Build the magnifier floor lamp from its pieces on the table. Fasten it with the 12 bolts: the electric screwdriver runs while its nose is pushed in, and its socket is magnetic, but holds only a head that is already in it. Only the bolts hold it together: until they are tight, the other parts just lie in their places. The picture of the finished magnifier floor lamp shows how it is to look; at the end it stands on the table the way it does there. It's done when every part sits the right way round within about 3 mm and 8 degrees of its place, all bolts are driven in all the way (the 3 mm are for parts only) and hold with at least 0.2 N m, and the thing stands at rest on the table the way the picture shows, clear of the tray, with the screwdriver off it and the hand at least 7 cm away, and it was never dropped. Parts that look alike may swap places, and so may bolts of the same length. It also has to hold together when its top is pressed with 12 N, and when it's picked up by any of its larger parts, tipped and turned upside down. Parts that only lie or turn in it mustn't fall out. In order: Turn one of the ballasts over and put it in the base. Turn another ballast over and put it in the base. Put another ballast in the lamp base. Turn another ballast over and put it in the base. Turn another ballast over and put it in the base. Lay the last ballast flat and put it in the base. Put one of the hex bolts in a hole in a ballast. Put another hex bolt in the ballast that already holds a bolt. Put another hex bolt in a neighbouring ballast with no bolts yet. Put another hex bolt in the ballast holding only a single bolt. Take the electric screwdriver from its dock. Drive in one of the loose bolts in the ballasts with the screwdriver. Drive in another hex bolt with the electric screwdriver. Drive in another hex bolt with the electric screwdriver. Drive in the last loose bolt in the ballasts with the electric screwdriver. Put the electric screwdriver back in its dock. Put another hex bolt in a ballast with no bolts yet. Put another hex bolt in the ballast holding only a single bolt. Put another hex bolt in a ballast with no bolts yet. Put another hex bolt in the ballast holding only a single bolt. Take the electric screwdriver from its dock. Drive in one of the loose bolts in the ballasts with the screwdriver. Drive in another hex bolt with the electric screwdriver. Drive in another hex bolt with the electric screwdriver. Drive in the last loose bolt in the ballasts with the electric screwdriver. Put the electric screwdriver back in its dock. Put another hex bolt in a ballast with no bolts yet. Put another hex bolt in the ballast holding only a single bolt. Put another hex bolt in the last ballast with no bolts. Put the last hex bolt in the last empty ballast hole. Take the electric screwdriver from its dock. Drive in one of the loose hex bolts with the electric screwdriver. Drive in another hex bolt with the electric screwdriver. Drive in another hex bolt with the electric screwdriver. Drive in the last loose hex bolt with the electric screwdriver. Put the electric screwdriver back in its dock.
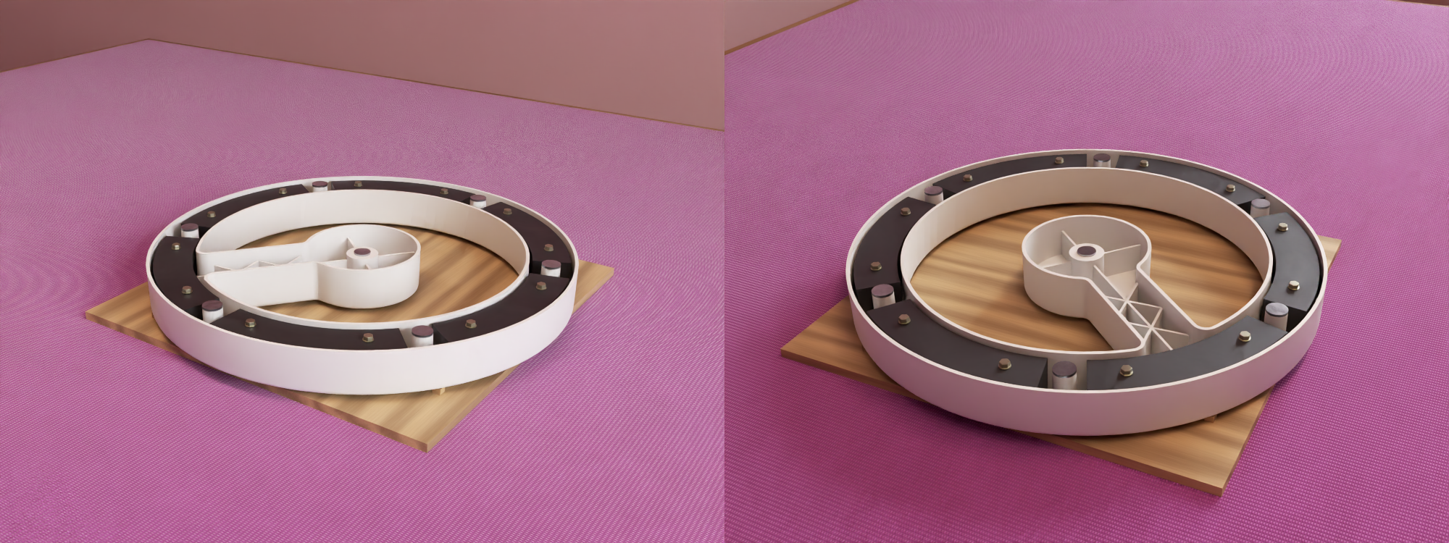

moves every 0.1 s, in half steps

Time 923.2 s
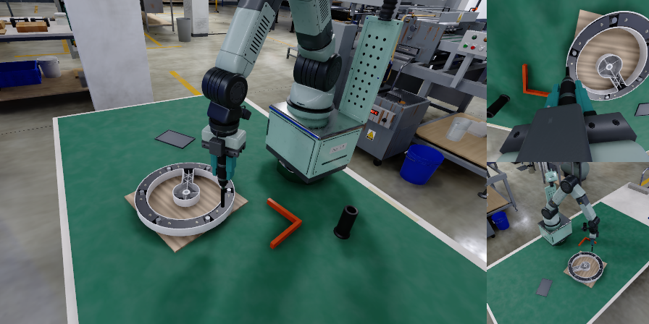C536 R494606385500600500408500539029e529483422

R470522502
R485514501
hold
hold
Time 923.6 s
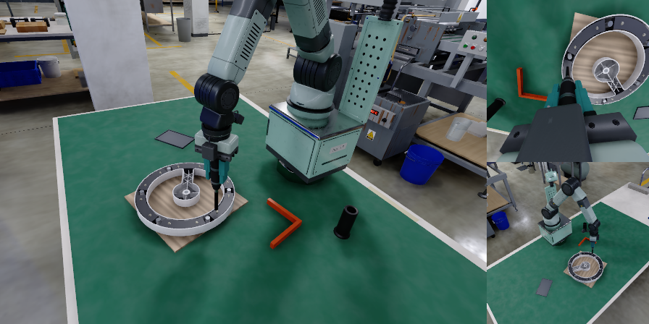C536 R491609385500600500408500539029e525486420

hold
hold
hold
hold
R500500500
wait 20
R500500500
R500504500
R502506501
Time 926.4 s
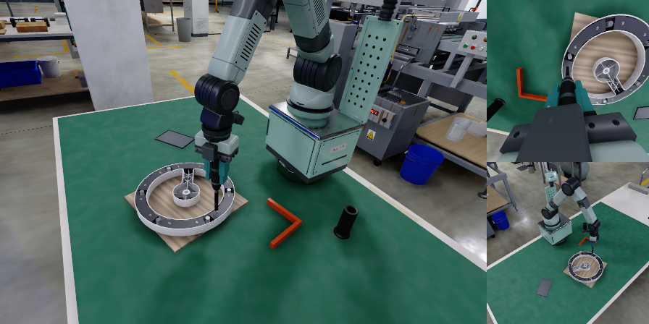C536 R491610385500600500408500539029e525486420

R502508501
R502508501
R500508500
R500506500
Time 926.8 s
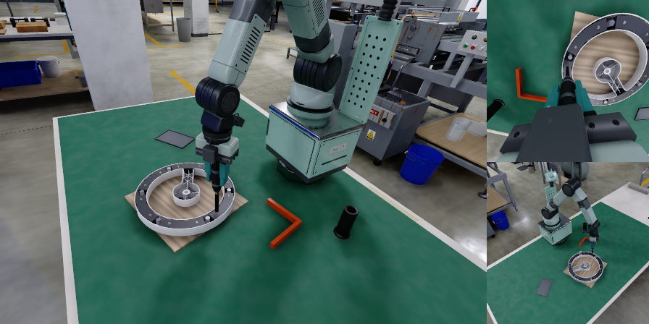C536 R492611385500600500408500539029e525487419

R500506500
R500506500
R500508500
hold
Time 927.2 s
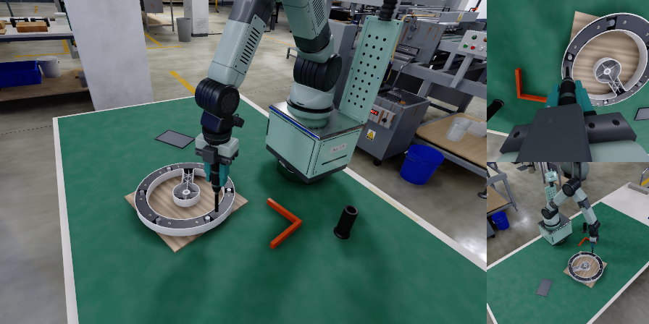C536 R491612385500600500408500539029e525487419

hold
hold
hold
R500508500
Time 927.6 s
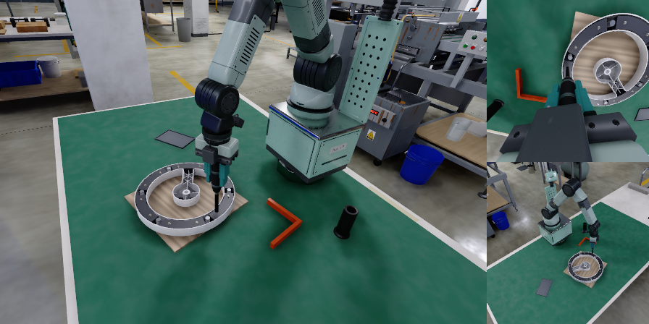C536 R491612385500600500408500539029e524487419

hold
hold
hold
R500508500
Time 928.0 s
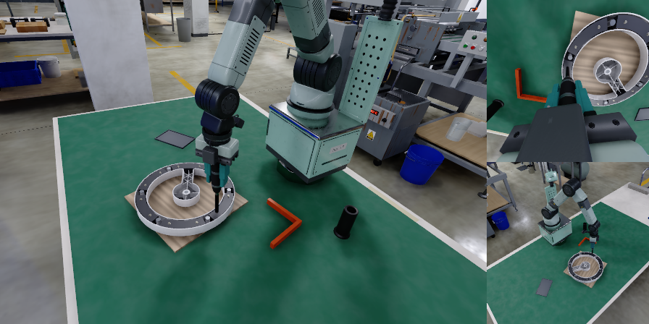C536 R492612385500600500408500539029e524487419

hold
hold
R500506500
hold
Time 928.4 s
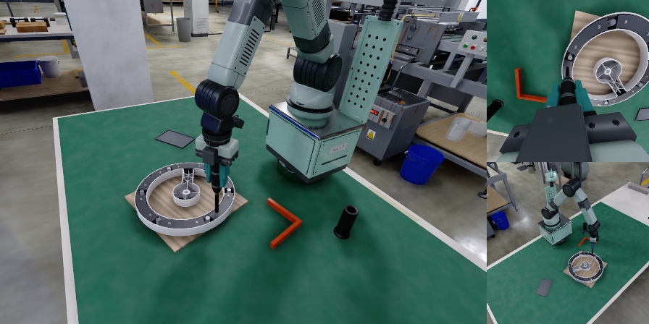C536 R492612385500600501408500539029e524487419

hold
hold
R500506500
hold
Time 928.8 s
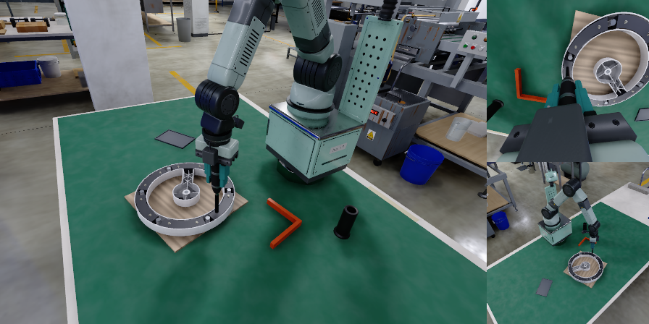C536 R492612385500600501408500539029e524487419

hold
hold
hold
hold
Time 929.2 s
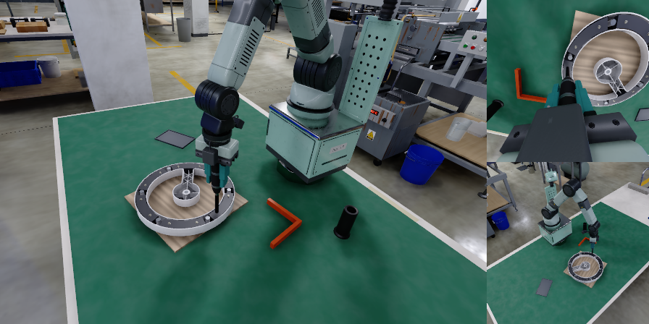C536 R492612385500600500408500539029e524487419

hold
hold
R500506500500500500500
hold
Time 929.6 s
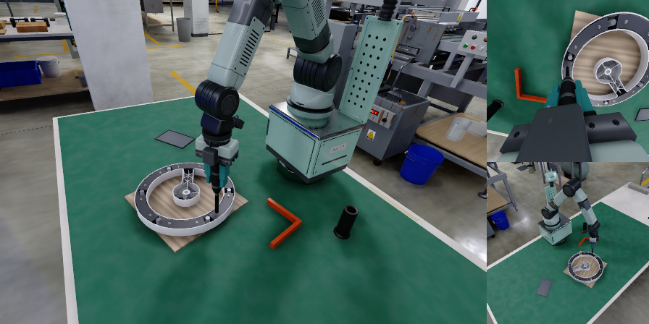C536 R492613385500600501408500539029e524487419

hold
hold
hold
R500504500
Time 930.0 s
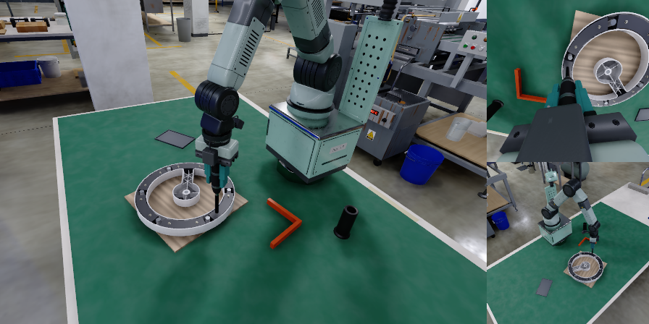C536 R492613385500600501408500539029e524487419

hold
R500506500
hold
R500506500
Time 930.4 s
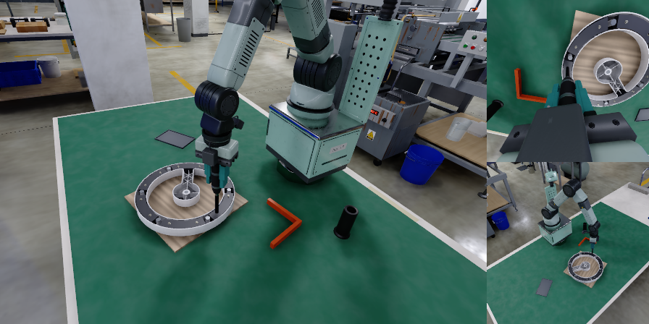C536 R492613385500600501408500539029e524488419

R500506500
hold
R500506500
hold
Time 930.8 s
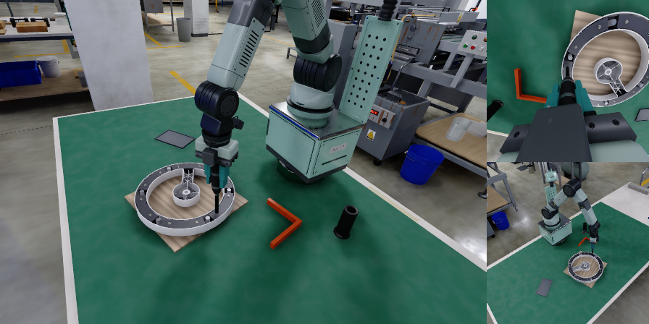C536 R492613385501600501408500539029e524488418

R500506500
hold
R500506500
hold
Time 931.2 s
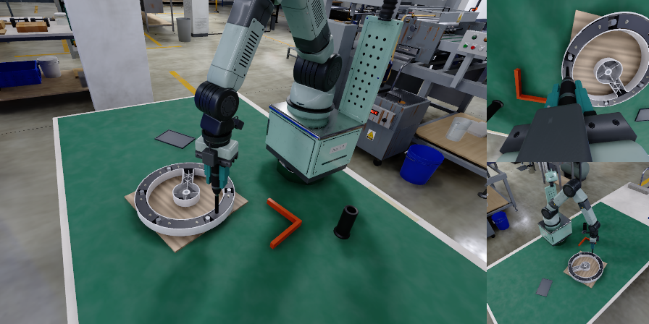C536 R492613385501600501408500539029e524488418

R500506500
hold
R500506500
hold
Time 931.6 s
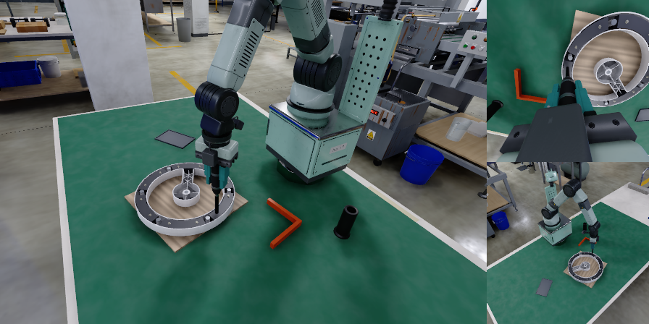C536 R492613385501600501408500539029e524488418

R500506500
hold
hold
R500506500
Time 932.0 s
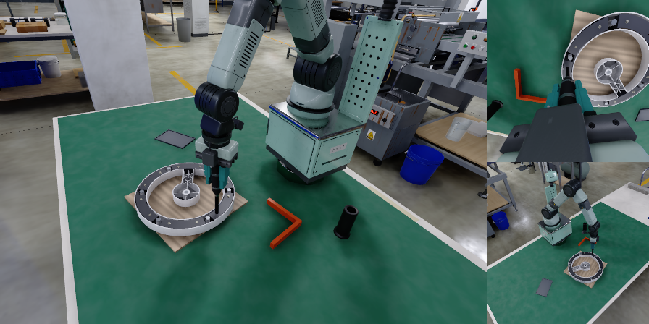C536 R492613385501600501408500539029e524488418

hold
R500506500
hold
R500506500
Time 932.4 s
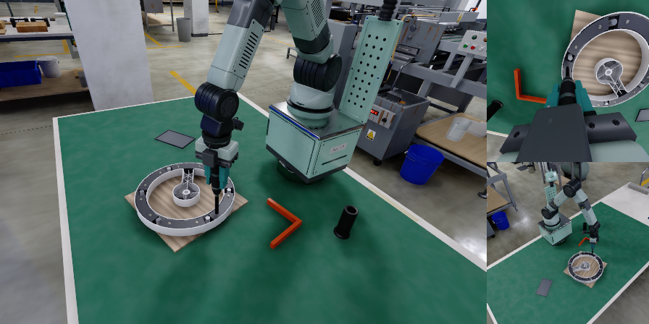C536 R492614385501600501408500539029e523488418

hold
R500506500
hold
R500506500
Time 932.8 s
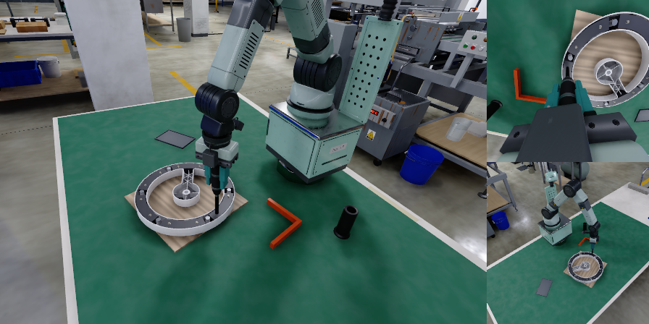C536 R492614385500600501408500538029e524488418

hold
hold
R500506500
R500508500
hold
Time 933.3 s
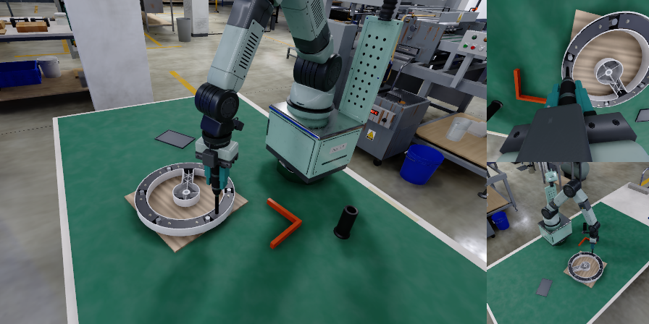C536 R492614385501600501408500539029e523488418

hold
hold
hold
hold
hold
R500508500
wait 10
R500506500
R500502500
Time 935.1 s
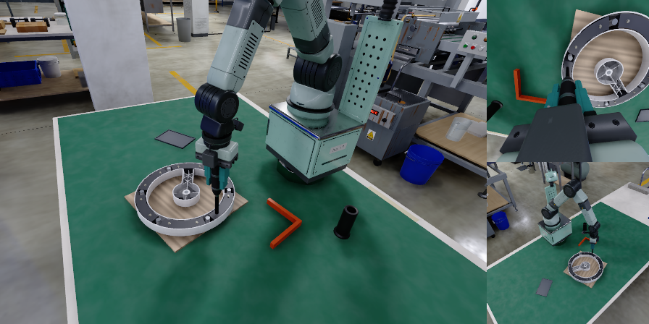C536 R492614385501600501408500539029e523488418

R500496500
R501486503
R505478510
R513474528
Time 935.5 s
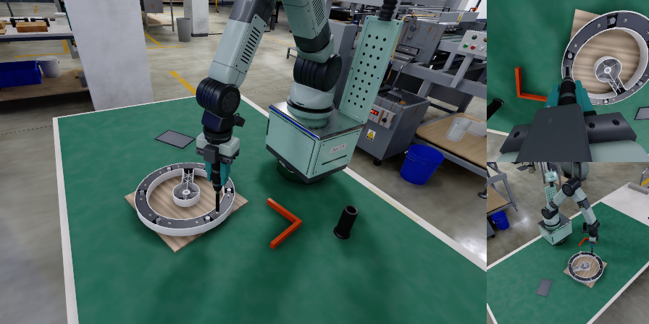C536 R492611386500600500408500539029e525486420

R522480546
R531488562
R531494567
R523498553503500499500
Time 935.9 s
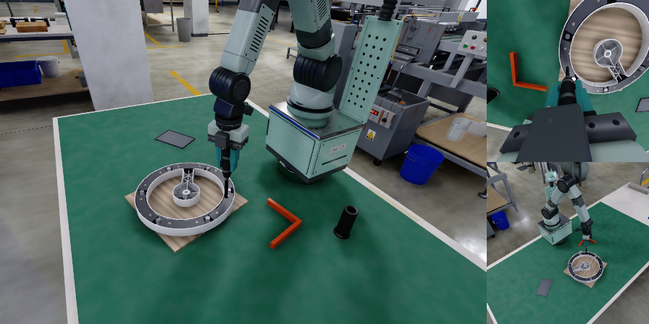C536 R498609399500600500408500539029e528481427

R514500533
R507500515
hold
hold
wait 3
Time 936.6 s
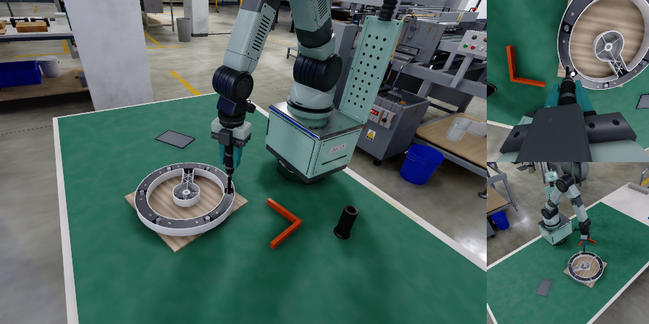C536 R500609402501600501408500539029e529479429

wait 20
R500500500
R499504502
R499510502
R497510501
R500510500
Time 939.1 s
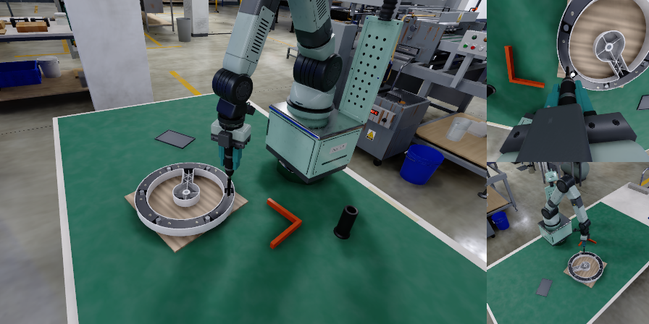C536 R499611402501600501408500539029e528480428

R500506500
R500506500
R499508502
hold
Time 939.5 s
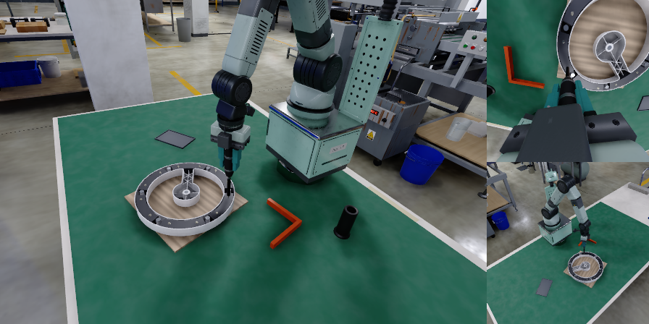C536 R499612402501600501408500539029e527481427

hold
R500506500
R501508503
hold
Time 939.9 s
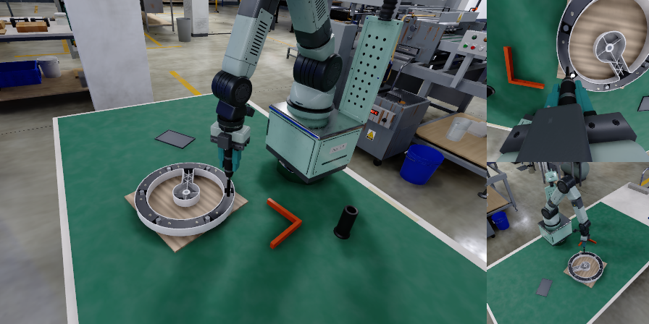C536 R499612402501600501408500539029e527481427

hold
hold
hold
hold
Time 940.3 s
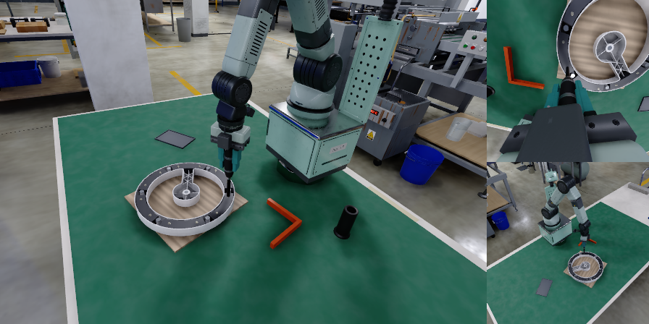C536 R499612402501600501408500539029e527481427

R501506503
hold
R502506501
hold
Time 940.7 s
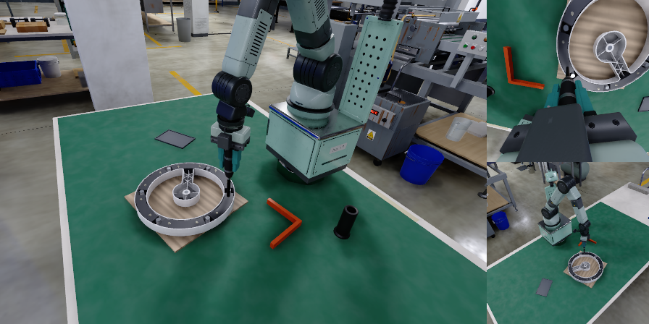C536 R499612402501600501408500539029e527481427

hold
R499506502500500500500
hold
hold
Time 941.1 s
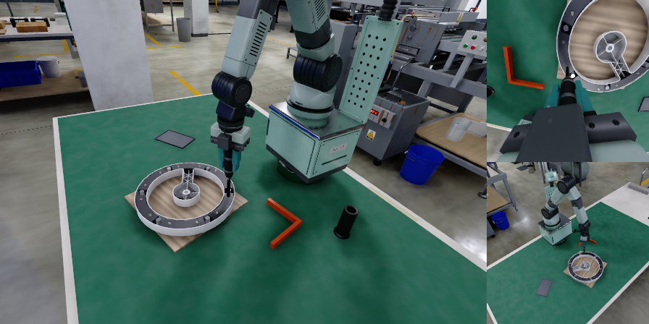C536 R499612402501600501408501539029e526481427

R502506501
hold
hold
hold
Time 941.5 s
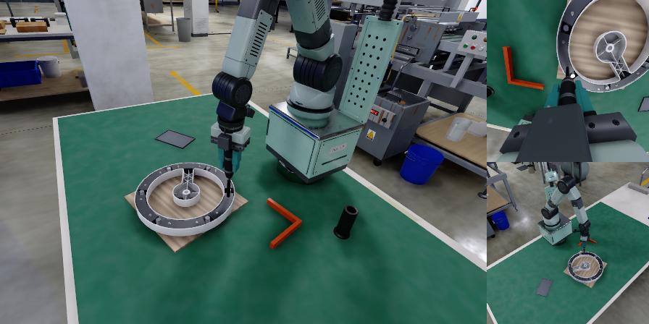C536 R499613402501600501408500539029e526481427

hold
hold
hold
hold
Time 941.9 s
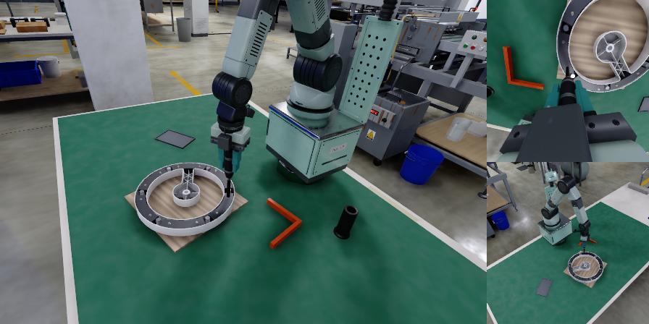C536 R499613402501600501408500539029e526481427

hold
hold
hold
hold
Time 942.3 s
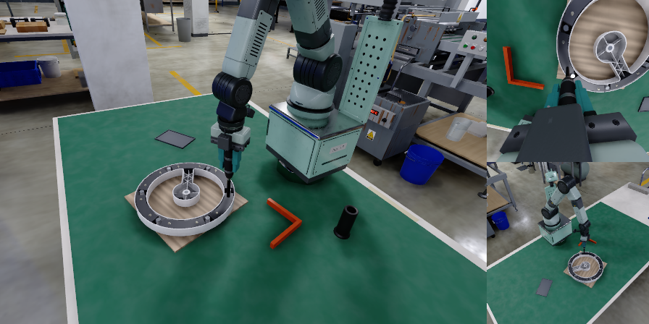C536 R499613402501600501408500539029e526481427

hold
hold
hold
R501506503
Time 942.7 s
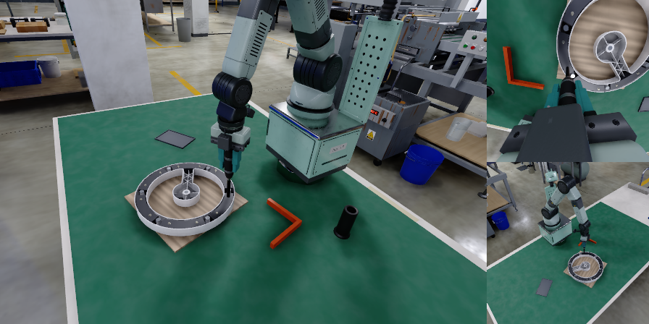C536 R499613402501600501408500539029e526481427

hold
R502508501
hold
hold
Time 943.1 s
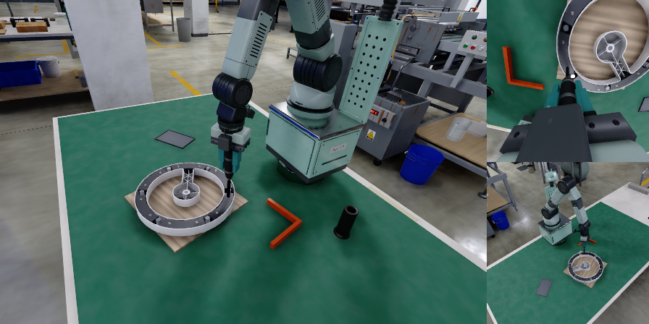C536 R499613402500600501408500539029e526482427

hold
hold
hold
R499506502
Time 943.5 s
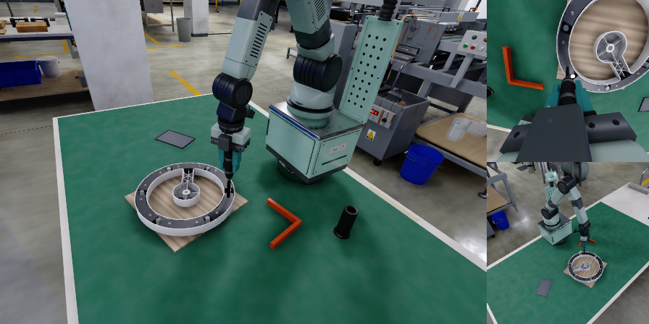C536 R499613402500600501408500539029e526482427

hold
R501508503
hold
hold
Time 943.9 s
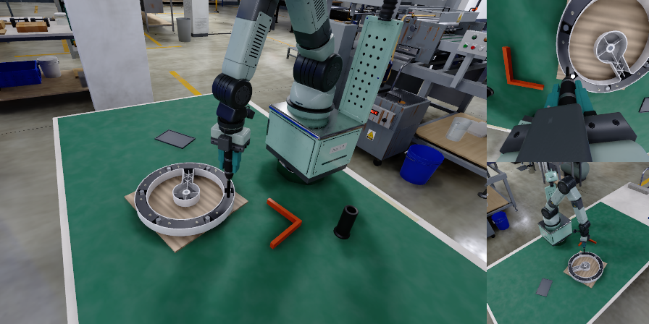C536 R499613402500600501408500539029e526482427

hold
R500506500
hold
hold
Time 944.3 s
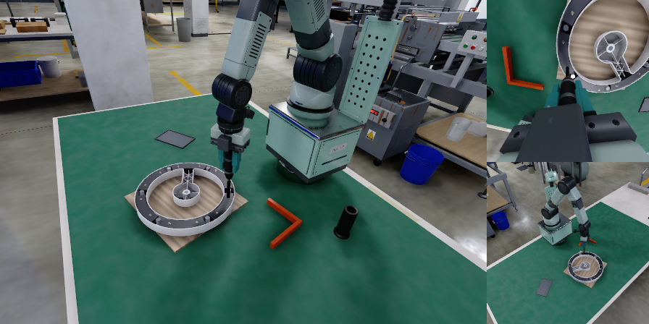C536 R499614402501600501408500539029e526482426

R502506501
hold
hold
R501506503
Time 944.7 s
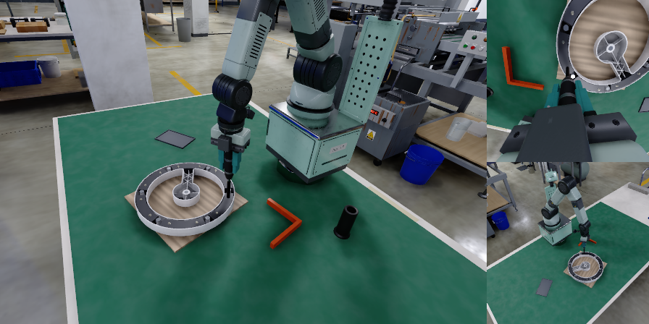C536 R499614402500600501408500539029e526482426

hold
hold
R500506500
hold
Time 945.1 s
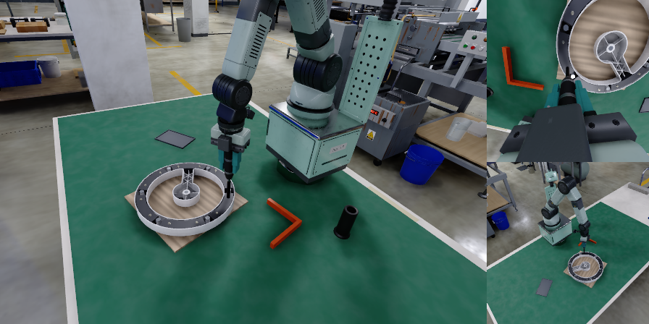C536 R499614402501600501408500539029e526482426

hold
R501506503
hold
hold
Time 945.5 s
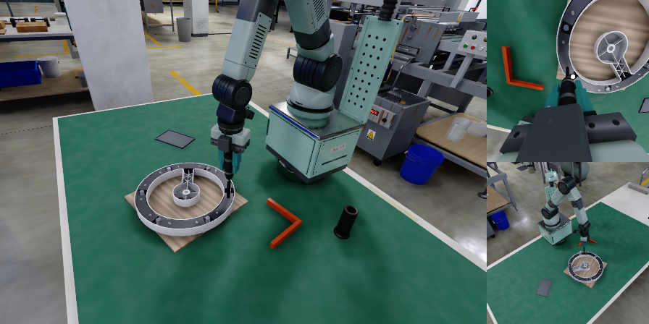C536 R499614402501600501408500539029e526482426

R500506500
hold
hold
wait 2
R501508503
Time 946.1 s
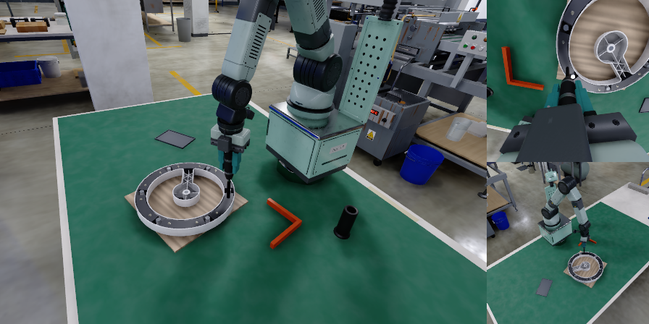C536 R499614402501600501408500539029e526482426

hold
hold
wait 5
R500504500
R502502501
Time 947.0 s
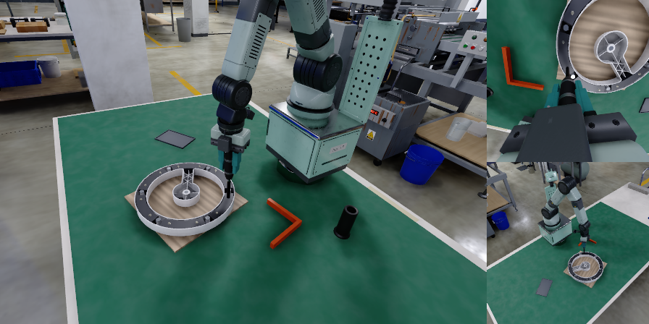C536 R499614402501600501408500539029e526482426

R501496503
R501488503
R499482508
R498476523
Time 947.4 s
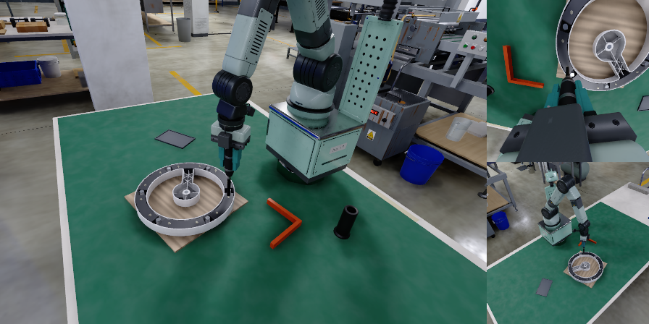C536 R499611403501600501408500539029e527481428

R496478539
R494488557
R493494568
R493498555
